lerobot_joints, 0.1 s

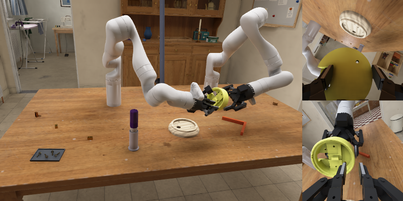R joints 4 60 -20 80 -64 65 106, 523 103 180, -26 92 -30, 89 11 -44, 26. L joints 3 50 32 107 -71 98 -45, 472 184 172, -6 -92 -39, 89 13 -43, 76. Camera 1357 -371 578, -90 20 -39, 20 98 4
{"right_j1.pos": 4.4, "right_j2.pos": 60.3, "right_j3.pos": -20.4, "right_j4.pos": 80.3, "right_j5.pos": -64.3, "right_j6.pos": 65.1, "right_j7.pos": 106.1, "right_grip.pos": 31, "left_j1.pos": 3.1, "left_j2.pos": 50.5, "left_j3.pos": 31.6, "left_j4.pos": 106.8, "left_j5.pos": -71.2, "left_j6.pos": 98.3, "left_j7.pos": -45.1, "left_grip.pos": 89}

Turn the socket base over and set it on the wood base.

{"right_j1.pos": 5.3, "right_j2.pos": 61.1, "right_j3.pos": -21.0, "right_j4.pos": 79.9, "right_j5.pos": -65.0, "right_j6.pos": 64.2, "right_j7.pos": 106.5, "right_grip.pos": 31, "left_j1.pos": 3.0, "left_j2.pos": 50.5, "left_j3.pos": 31.6, "left_j4.pos": 106.8, "left_j5.pos": -71.2, "left_j6.pos": 98.4, "left_j7.pos": -45.2, "left_grip.pos": 78}
